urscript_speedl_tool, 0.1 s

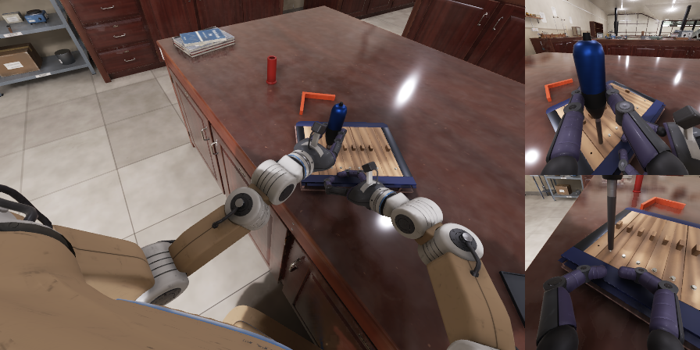R 199 506 418, -44 41 80, 88 1 48, 14, tips 0 -16 130, 0 15 131. L 193 371 435, 73 8 68, 68 -4 -73, 24, tips 0 -7 151, 0 -48 156. Base. Head 28 50. Camera 538, 0 77 64, 100 0 0

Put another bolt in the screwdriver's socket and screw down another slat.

speedl(in_tool([0.000, 0.000, 0.000, 0.00, 0.00, 0.00]), a=5) # right
rq_move(226) # right
set_thumb([0.000, 0.000, 0.000]) # right
set_index([0.000, 0.000, 0.000]) # right
speedl(in_tool([-0.031, -0.007, -0.004, 0.00, 0.00, 0.00]), a=5) # left
rq_move(236) # left
set_thumb([0.000, 0.000, 0.000]) # left
set_index([0.000, 0.000, 0.000]) # left
set_base([0.000, 0.000, 0.00])
set_head([0.00, 0.00])
